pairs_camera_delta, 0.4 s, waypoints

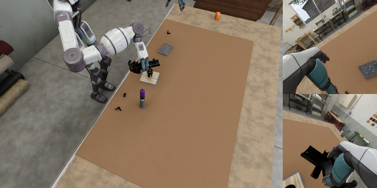R 12 -211 1410, 0 60 80, 22 78 -58, 72, tips 22 13 153, 34 105 155, 9 106 155. L 293 -775 1760, 0 60 80, -91 -33 25, 119, tips 21 14 152, 30 -130 154, 6 -130 154. Base. Camera 2033, 0 -59 -80

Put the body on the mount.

R: position x=+42 y=-66 z=+60 rotation rx=+0.2 ry=-8.8 rz=-12.4 grip=-15 thumb thumb_x=+1 thumb_y=+22 thumb_z=-3 index index_x=-3 index_y=-11 index_z=+0 middle middle_x=+1 middle_y=-12 middle_z=-2 | L: position x=+0 y=-1 z=+0 rotation rx=-0.1 ry=+0.0 rz=+0.2 | base forward=+0 left=+0 turn_left=+0.0
